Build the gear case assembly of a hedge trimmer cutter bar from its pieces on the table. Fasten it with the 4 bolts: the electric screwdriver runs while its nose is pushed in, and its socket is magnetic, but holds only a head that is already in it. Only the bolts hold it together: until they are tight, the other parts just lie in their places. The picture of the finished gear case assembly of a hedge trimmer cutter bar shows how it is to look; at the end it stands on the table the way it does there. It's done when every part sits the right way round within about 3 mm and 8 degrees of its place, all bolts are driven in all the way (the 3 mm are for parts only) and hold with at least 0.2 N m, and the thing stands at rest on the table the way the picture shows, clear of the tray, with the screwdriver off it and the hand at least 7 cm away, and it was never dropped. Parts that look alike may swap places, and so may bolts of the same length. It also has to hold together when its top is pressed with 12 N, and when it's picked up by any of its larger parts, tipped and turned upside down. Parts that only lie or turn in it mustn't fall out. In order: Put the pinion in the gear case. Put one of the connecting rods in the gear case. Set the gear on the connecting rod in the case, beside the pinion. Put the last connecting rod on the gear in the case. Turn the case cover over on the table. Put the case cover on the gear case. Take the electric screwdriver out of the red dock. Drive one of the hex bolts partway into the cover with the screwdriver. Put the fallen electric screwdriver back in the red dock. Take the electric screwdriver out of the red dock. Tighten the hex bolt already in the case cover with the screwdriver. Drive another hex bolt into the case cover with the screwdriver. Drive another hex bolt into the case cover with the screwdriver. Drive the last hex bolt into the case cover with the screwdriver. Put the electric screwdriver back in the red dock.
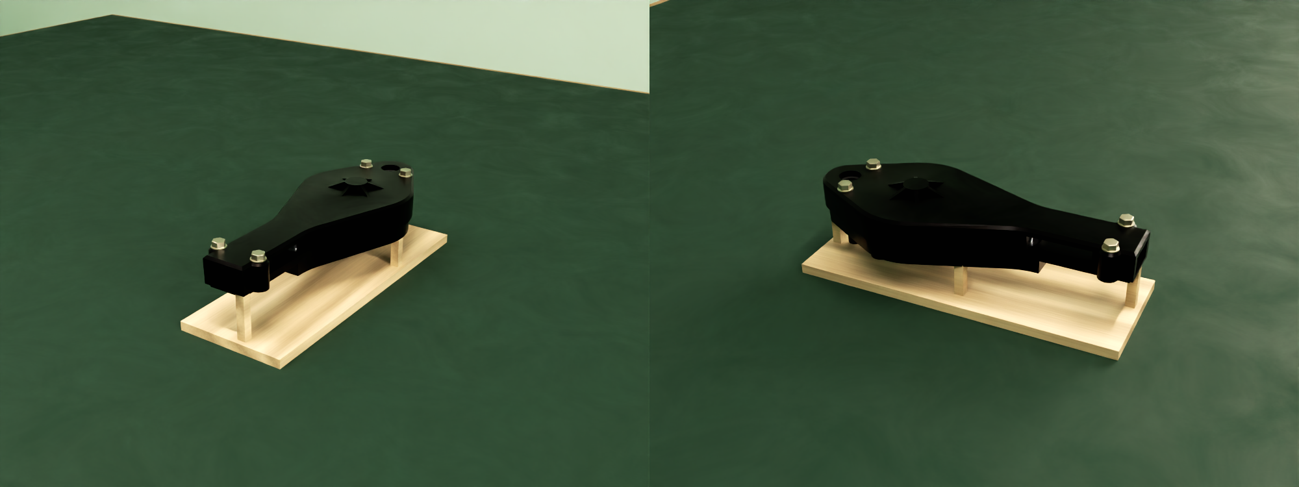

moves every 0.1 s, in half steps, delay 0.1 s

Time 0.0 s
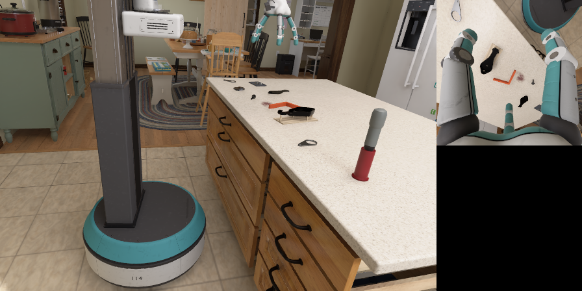C524 R556522561500600500493500600158t500410647i585472647m553573647r447573647l415472647e475398557

R498498498
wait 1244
R498500498
R498506498
R498520498e500522500
R498536498e498540500
R498546498e496554500
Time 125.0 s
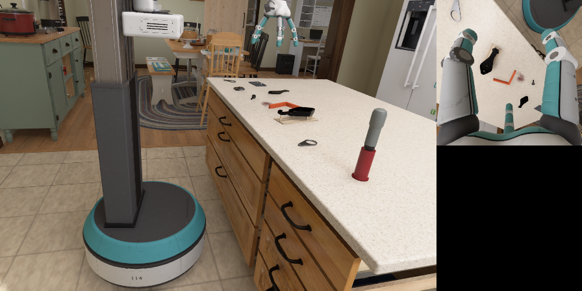C524 R556525561500600500493500600158t500410647i585472647m553573647r447573647l415472647e475402557

R498552498e496558500
R498560498e496566500
R498562498e494572500
R498558498e490574499
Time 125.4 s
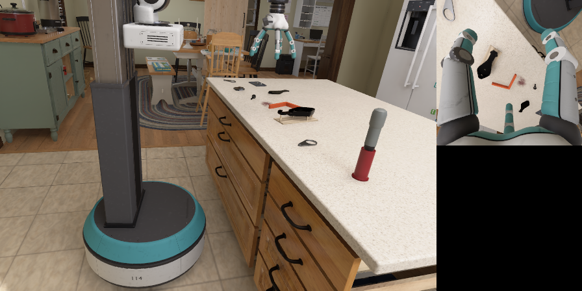C524 R556538561500600500493500600158t500410647i585472647m553573647r447573647l415472647e477413557

R498550498e484574499
R498540498e482568499
R498528498e480558499
R500514498e482540499
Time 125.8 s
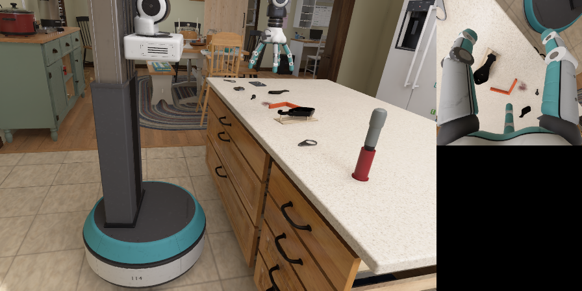C524 R556549561500600500493500600158t500410647i585472647m553573647r447573647l415472647e476423557

R500502498
hold
hold
hold
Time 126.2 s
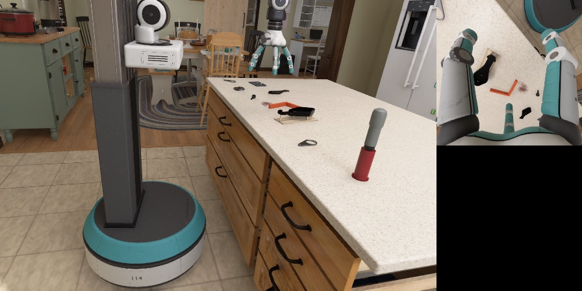C524 R556549561500600500493500600158t500410647i585472647m553573647r447573647l415472647e475425557

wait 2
Ri503499499l497499499
Ri511497495l489497495
Ri514496493l486496493
Ri522493486l478493486
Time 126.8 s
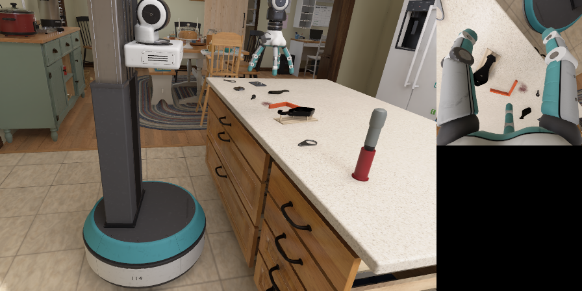C524 R556550561500600500493500600158t500410647i591470644m553573647r447573647l409470644e475425557

hold
Ri514495489l486495489
Ri506498494l494498494
hold
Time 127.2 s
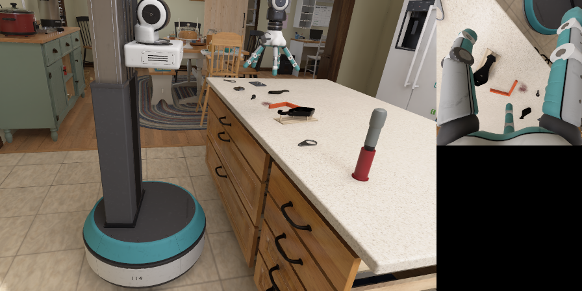C524 R556550561500600500493500600158t500410647i611464631m553573647r447573647l389464631e475425557

Ri502499498l498499498
Ri502499498l498499498
hold
Ri503499497l497499497
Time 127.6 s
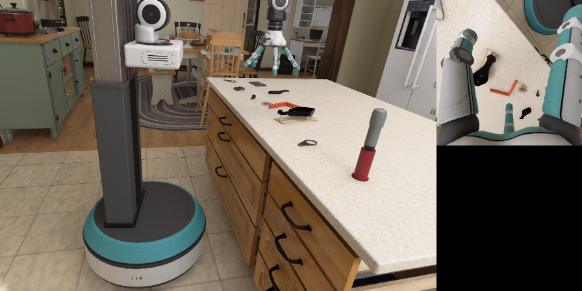C524 R556550561500600500493500600158t500410647i610464631m553573647r447573647l390464631e475425557

R498500500t500503500i502499498m499498500r501498500l498499498
R496508504500506500500t500506500m496495500r504495500
R494516508500510500500t500509500m495493500r505493500
R493522512500514500500t500510500m494492500r506492500
R491526517500516500500t500510500i501500499m494492500r506492500l499500499
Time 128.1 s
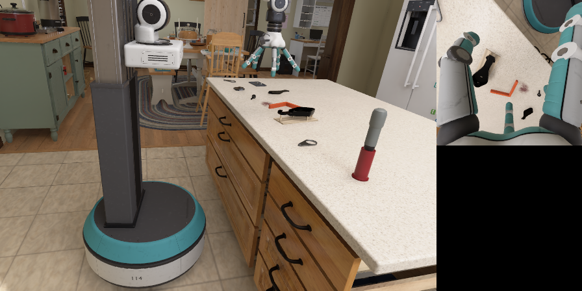C524 R556552563500600500498500600149t500418647i612463630m549567647r451567647l388463630e477426558

R493528518500516498500t500507500m494491500r506491500
R493530518500516498500t500505500m494491500r506491500
R493530516502516500500t500505500m494491500r506491500
R493528518502516500500t500506500m493491500r507491500
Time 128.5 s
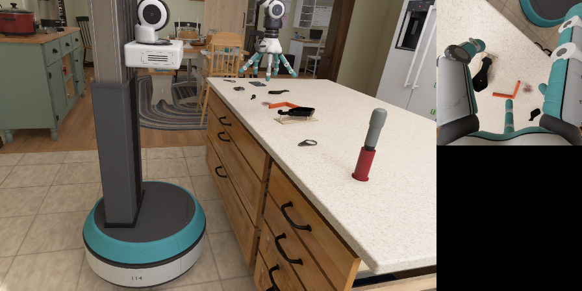C524 R554559567500600500511500599126t500427647i611464631m541556647r459556647l389464631e480428560

R495530520500516500500t500507500m493491500r507491500
R493532520500516500500t500508500m493491500r507491500
R493528520500516500500t500508500m493491500r507491500
R491526521500516500500t500508500m493491500r507491500
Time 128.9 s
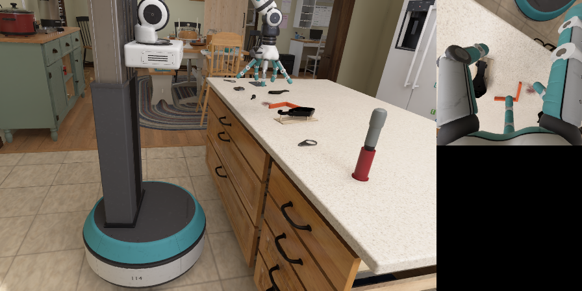C524 R553566572500600500523500597103t500436647i611464631m534546647r466546647l389464631e484430562

R493526520502516498500t500508500m493491500r507491500
R493528518502516498500t500508500m493490500r507490500
R493530516500516500500t500509500m493490500r507490500
R491530517500516500500t500510500m496494500r504494500
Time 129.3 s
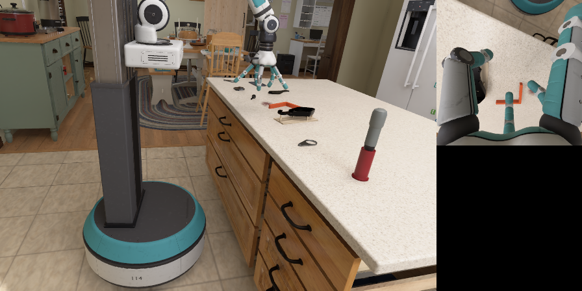C524 R552572577500600500535500594079t500445647i611464631m526535647r474535647l389464631e487433565

R491528519500516500500t500511500m497495500r503495500
R491528519500516500500t500511500m498497500r503497500
R495528516502516500500t500512500
R495526516502516500500t500506498m496494498r504494498
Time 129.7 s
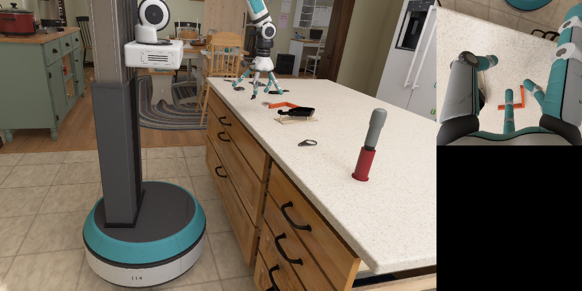C524 R551579581500600500546500589061t500458647i611464631m522530647r479530647l389464631e491436568

R495526518500516498500t500515494i499500501m491487494r509487494l501500501
R495526518500516498500t500502500i503499497m499500500r499500500l497499497
R493526518500518500500i503499497m502504501r497504501l497499497
R493526518502516500500i503499497r495507503l497499497
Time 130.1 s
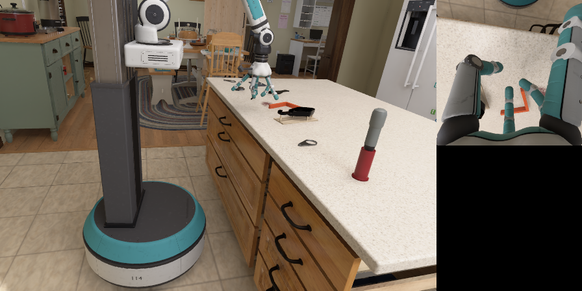C524 R550586585500600500557500582043t500469645i611464631m517523645r483523645l389464631e494439571

R493524514502512500500
R494520508500510500500
R496510504
hold
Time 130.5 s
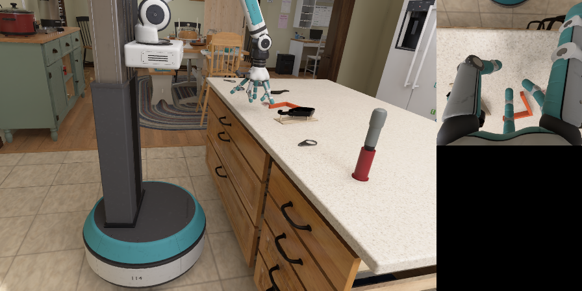C524 R549591588500600500564500577054t500465647i611464630m520528646r479528647l389464630e497442573

hold
hold
hold
B501502501
B506510508
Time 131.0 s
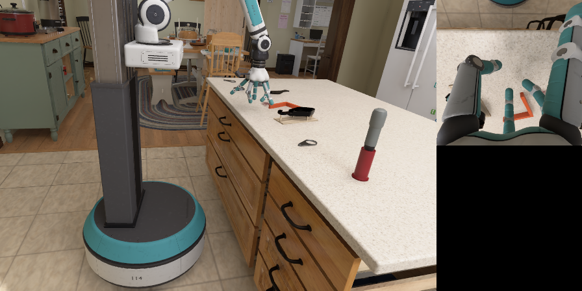C524 R549591589500600500564500577054t500465647i611464630m520528646r479528647l389464630e497442573

B513523520
B519536530
B523544536
B524546537
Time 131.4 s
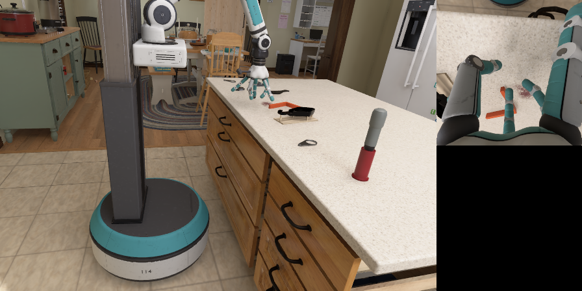C524 R552591613500600500558500582054t500465647i611464630m520528646r479528647l389464630e501442594

B521541534
B516531526
B509517515
hold
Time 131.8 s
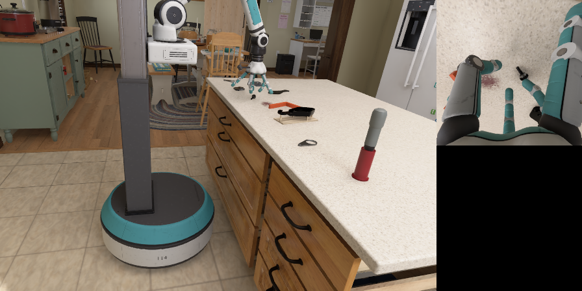C524 R553591639500600499551500586054t500465647i611464630m520528646r479528647l389464630e504442614

hold
hold
hold
hold
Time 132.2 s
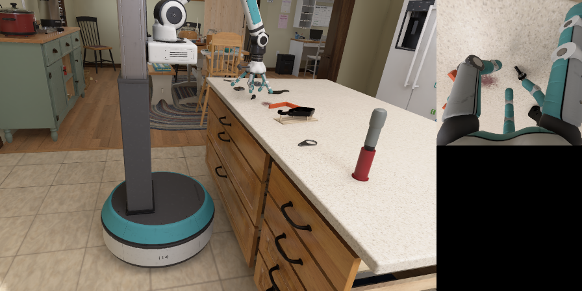C524 R553591637500600500551500586054t500465647i611464630m520528646r479528647l389464630e504442614

hold
hold
hold
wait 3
R498502500
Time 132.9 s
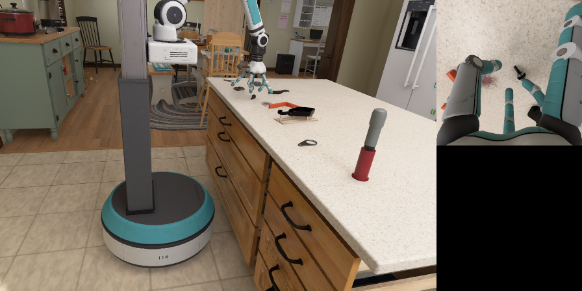C524 R553591638500600500551500586054t500465647i611464630m520528646r479528647l389464630e504442614

R498512502
R498518504
R498518502
R496514500
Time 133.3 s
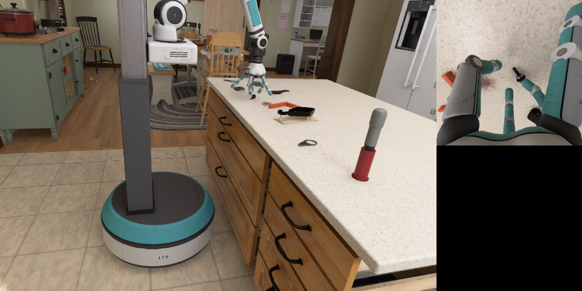C524 R553594639500600500551500586054t500465647i611464630m520528646r479528647l389464630e506444615

R498506500
hold
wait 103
R496502504
R493508512502498500500
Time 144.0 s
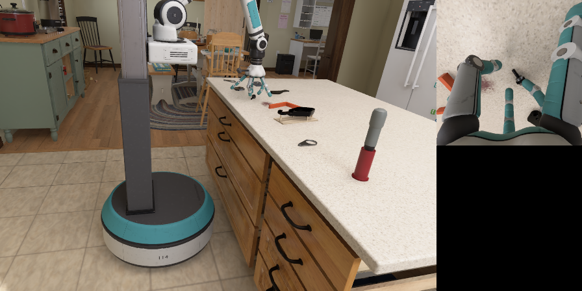C524 R553595639500600500551500586054t500465647i611464630m520528646r479528647l389464630e506445616

R495516512
R498524504
R500522498500500500500
R500516498
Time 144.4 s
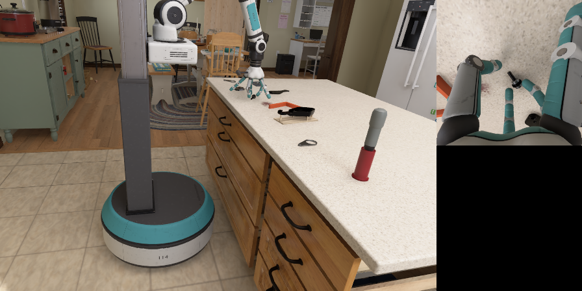C524 R552600641500600500550500586054t500465647i611464630m520528646r479528647l389464630e509448618

hold
R498500498
hold
hold
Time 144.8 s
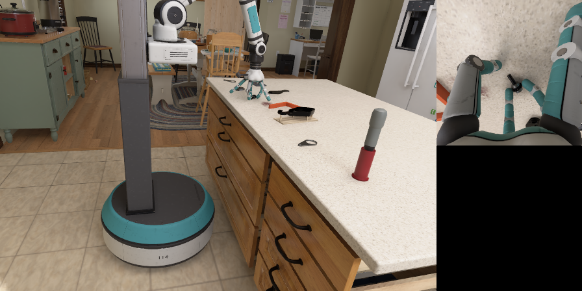C524 R552601641500600500550500586054t500465647i611464630m520528646r479528647l389464630e509449619

hold
hold
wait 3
R500498498500504500500
R500500500500510500500
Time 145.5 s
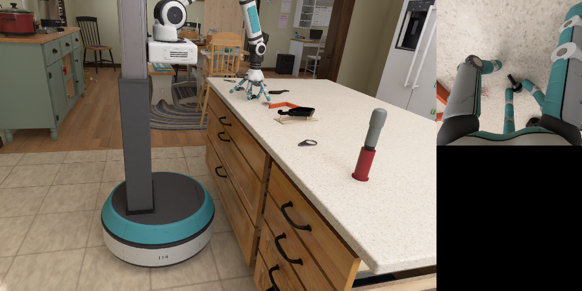C524 R552601641500600500551500586054t500465647i611464630m520528646r479528647l389464630e509449619

R500502498500518500500
R500502496500524500500
R502500496500528500500
R504498496500530498500
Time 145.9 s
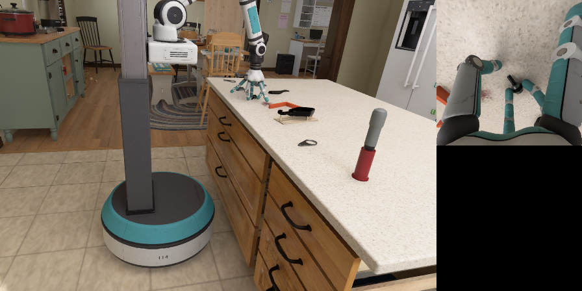C524 R552602641500600500565500576054t500465647i611464630m520528646r479528647l389464630e510450619

R504498494500528498500
R502498494500526500500
R502498496500522500500
R500498498500516500500
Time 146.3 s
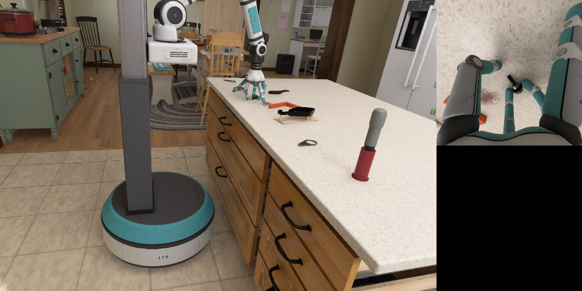C524 R553602640500600500579500562054t500465647i611464630m520529646r479528647l389464630e510450618

R498498498500512500500
R498498498500510500500
R498498498502506500500
hold
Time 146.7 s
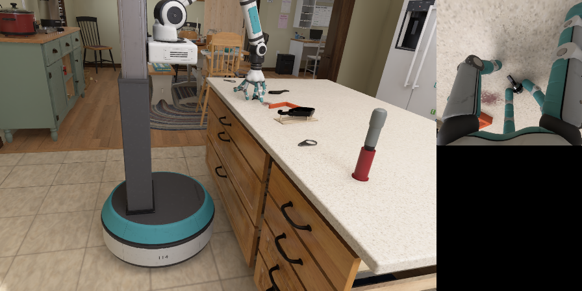C524 R553602640500600500583500555054t500465647i611464630m520529646r479528647l389464630e510450618

R500498496
hold
hold
hold
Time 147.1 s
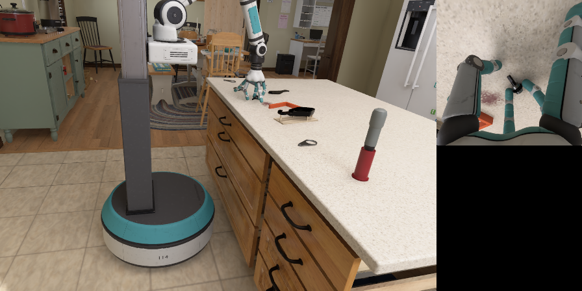C524 R553602640500600500583500556054t500465647i611464630m520529646r479528647l389464630e510450618

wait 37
R504498502
R508498506500498500500
R512498507498496500500
R514498507498496502500
R512496507493498510500
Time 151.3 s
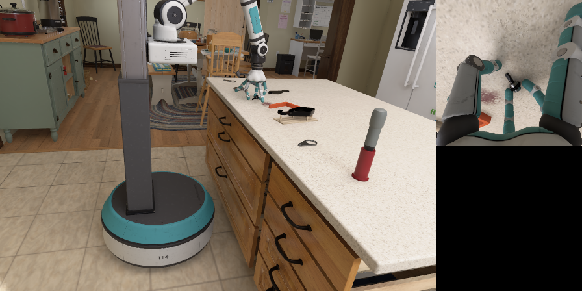C524 R555602642500600499582500557054t500465647i611464630m520529646r479528647l389464630e511451619

R508494504483498523500
R506492504480498529500
R504490504478500531500
R504490502476500533500
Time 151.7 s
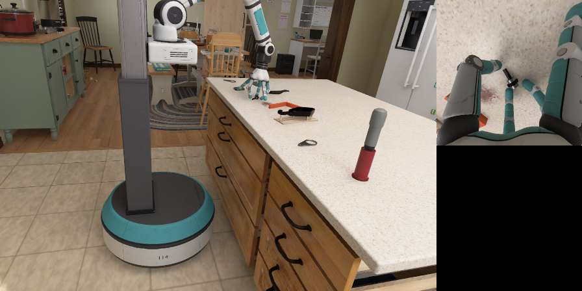C524 R557601643483598488580521557054t500465647i611464630m520529646r479528647l389464630e515459623

R504492502476500533500
R504494502479500527500
R504494502485500521500
R500494500491500513500
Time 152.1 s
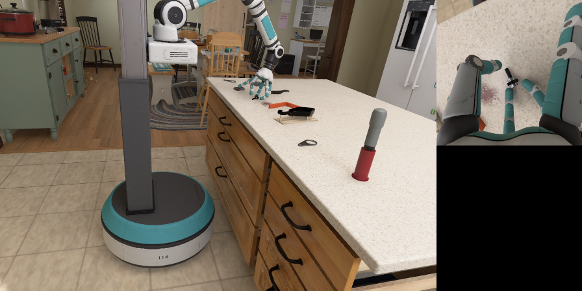C524 R558599643462588472572547551054t500465647i611464630m520529646r479528647l389464630e520471627

hold
hold
hold
hold
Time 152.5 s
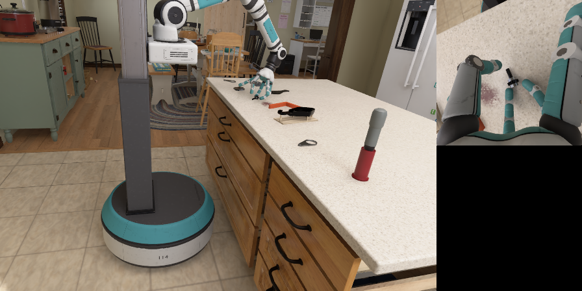C524 R558599643459586470570551550054t500465647i611464630m520529646r479528647l389464630e521473627

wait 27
R500500496500502500500
R502502496502504500500
R502504496502506502500t500503500m499499500r502498500
R500504498t500502499i501500499m500499500r501499499l499500499
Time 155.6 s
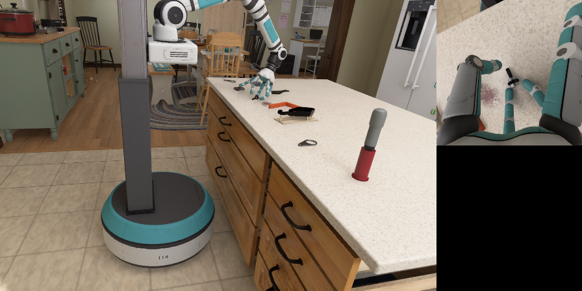C524 R558599643457586471571551548053t500466647i611464630m520528646r480528647l389464630e521473626

R498504498t500505498i500501500m498497499r503496499l500501500
R500506498t500509497i497501503m495494498r505494498l503501503
R500506498i495502505l505502505
R500506498t500509497i494502505m495494498r505493497l506502505
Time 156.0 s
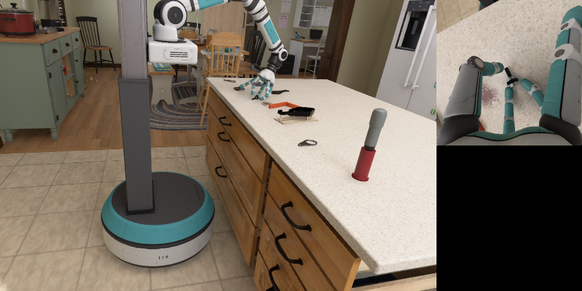C524 R558601643457586472571552548038t500474644i608465634m517523644r484522645l392465634e522475627

R500504498t500505499i493502505m497497499r503496499l507502505
R502504500t500506498i494502504m496496499r504495498l506502504
R504504502t500501500i494502504m498499500r502499500l506502504
R502504502t500503499i494502504m497498499r503498499l506502504
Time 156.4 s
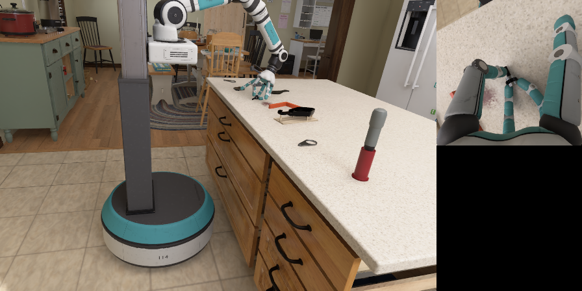C524 R559602644457586472571552548026t500480642i600468639m515517643r486516643l400468639e522476627

R502504500t500499501i493502504m499502501r501501501l507502504
R502504500t500502499m498501500r502500500
R500504500m497501500
Rt500505498i497501502m496500500r504499499l503501502
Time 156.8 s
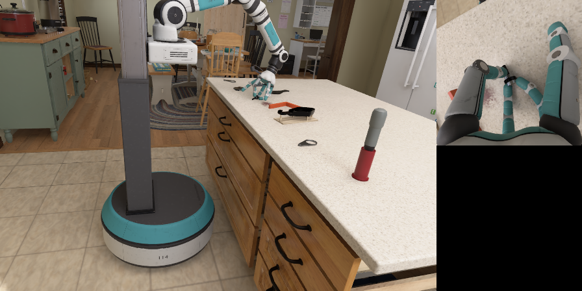C524 R560602644457586472571552548022t500481642i594470643m514514642r486513642l406470643e522477627

Rt500504499i497501502r504500500l503501502
Ri497501501l503501501
R498502496i499500500m496500500r505500500l501500500
Rt500503499m495500500r505499499
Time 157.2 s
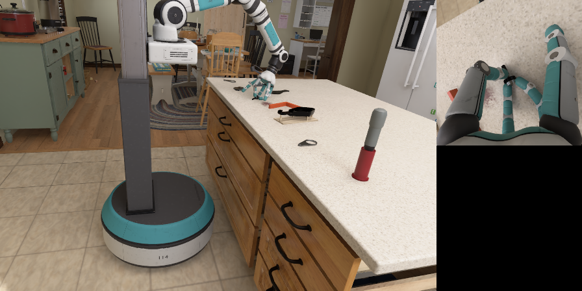C524 R560602644457586472571551548020t500483642i590471645m514513642r487512642l410471645e522477627

Ri499500500l501500500
Rt500504499m495500499
Rm495499499r505499499
R498498496
R498492496m494499499r506498499
R498484496t500504498m494498498r506497498
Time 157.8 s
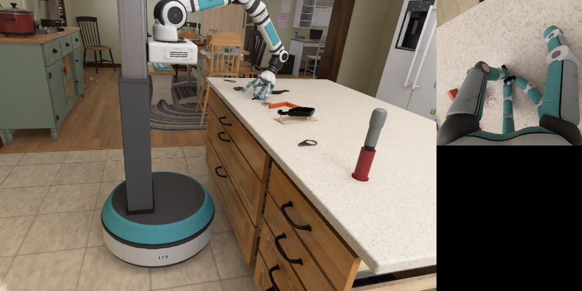C524 R560602644457586472571552548019t500484642i589471645m514513643r487513643l411471645e522477627

R498478496m494496498r506496497
R498476498t500503499m494496497
R498480498r506496497
hold
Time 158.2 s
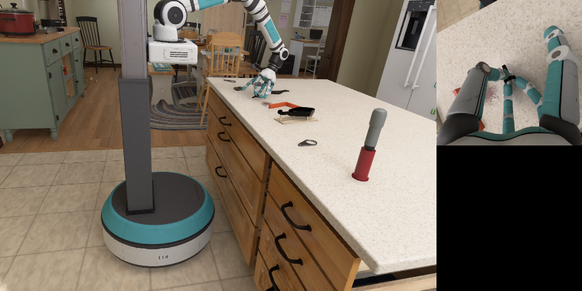C524 R560598644457586472571551548018t500485642i589471645m513513644r487512644l411471645e521473626

R500496498t500504498
hold
hold
hold
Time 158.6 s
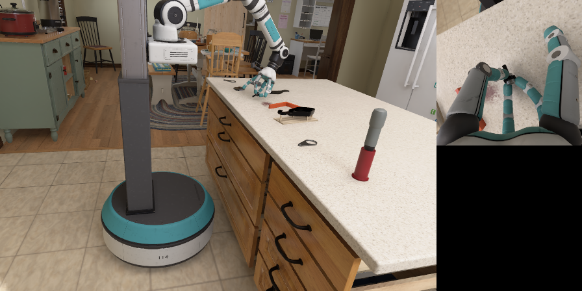C524 R560597644457586472571552548018t500485643i589471645m513513643r487512644l411471645e521473626

Rm494496497
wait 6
Rt500503499
hold
Rr507496496
hold
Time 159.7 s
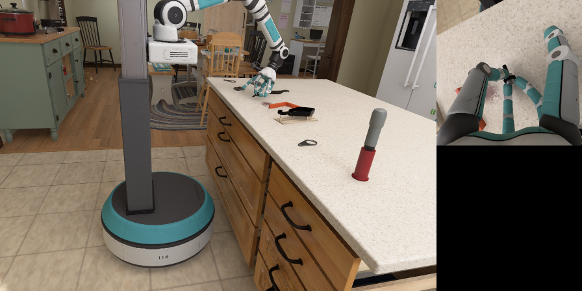C524 R560597644457586472571552548018t500485643i589471645m513513643r487512644l411471645e521474626

Rt500504498
R498496498r506496497
R498486498
R498474498
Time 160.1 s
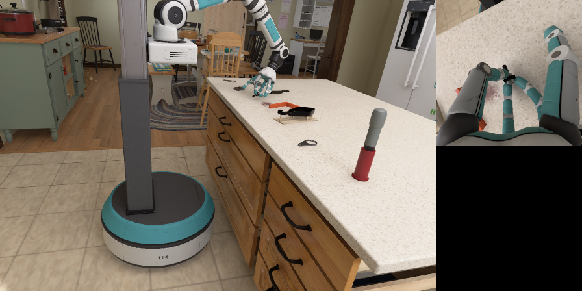C524 R560596644457586472571552548018t500485643i589471645m513513643r487512644l411471645e521473626

R496450498
R496426498
R502410496504502500500m493497497
R510408491508502500500
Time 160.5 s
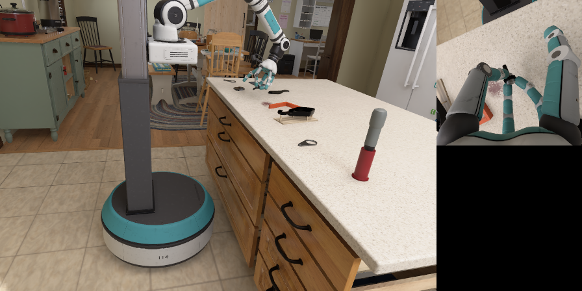C524 R559582644457586473572551548018t500485643i589471645m513513643r487512644l411471645e517463624

R519430477518506499500
R522460463530510498500
R527482452536514496500
R529492452538514494500
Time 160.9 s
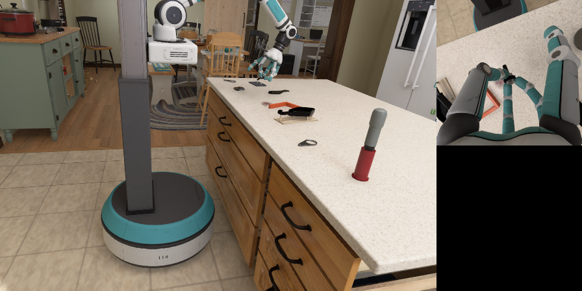C524 R565572638458590493576539552018t500485643i589471645m513513643r487512644l411471645e515453613

R531496452536512492500m494496497
R531498450536512490500
R531500446535514486500
R531498444533516484500
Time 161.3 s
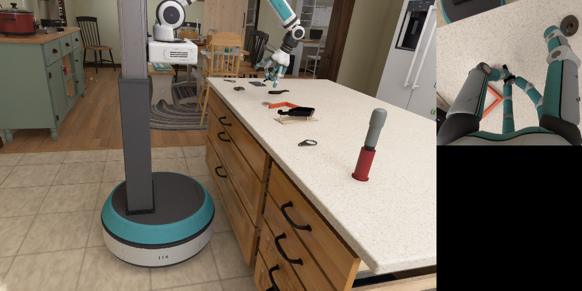C524 R572572628466591522583519552018t500485643i589471645m513513643r487512644l411471645e516450600

R531498444529516480500
R533500446527514476500r507496497
R533498448525514473500
R535498446520516471500
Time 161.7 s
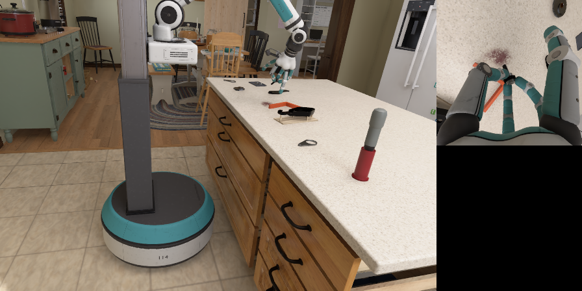C524 R580572617485589544590494544018t500485643i589471645m513513643r487512644l411471645e515447588

R535498442516516469500
R537500440514516467500
R541500440508516466500r507497496
R543500440502516464500
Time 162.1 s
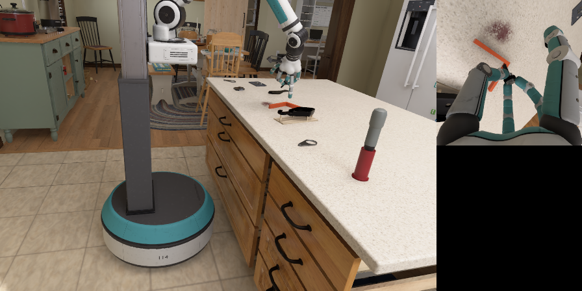C524 R590572604512584553590468531018t500485643i589471645m513513643r487512644l411471645e513445580

R545498439496516464500
R545498437490514464500
R544496433484514465500
R544496429480514467500
